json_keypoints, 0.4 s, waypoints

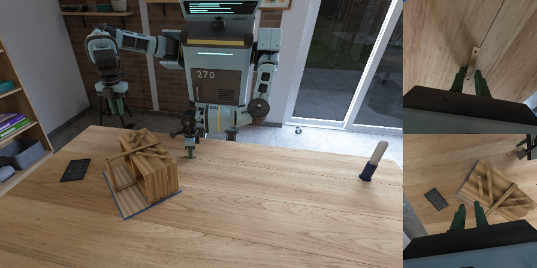R 499 -343 1062, 0 0 -100, -7 100 0, 21. L 369 -74 777, 1 1 -100, -98 -22 -1, 23. Base. Camera 1213 162 1468, -82 -18 -54, -21 98 0
{"right": {"points": [499.0, -342.5, 1182.0, 500.2, -363.2, 1062.1, 497.3, -322.6, 1062.0]}, "left": {"points": [367.8, -74.6, 897.0, 347.5, -78.5, 776.8, 389.7, -69.2, 777.1]}, "base": [0.0, 0.0, 0.000]}

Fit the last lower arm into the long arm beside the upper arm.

{"right": {"points": [499.0, -342.6, 1182.0, 500.2, -363.2, 1062.0, 497.3, -322.6, 1061.9]}, "left": {"points": [368.3, -74.0, 893.1, 348.8, -78.4, 773.1, 388.1, -69.8, 773.2]}}
